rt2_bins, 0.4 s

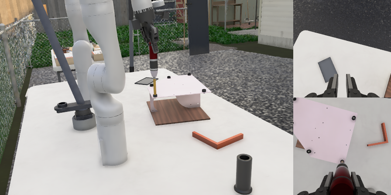R 293 -122 333, 20 -2 -98, 7 -100 3, 32. L 479 450 381, 41 11 -91, 27 -96 0, 14. Camera -79 -1207 510, 28 91 -32, 95 -31 -6

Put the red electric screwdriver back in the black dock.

0 128 128 132 128 128 128 189 128 128 128 128 128 128 213
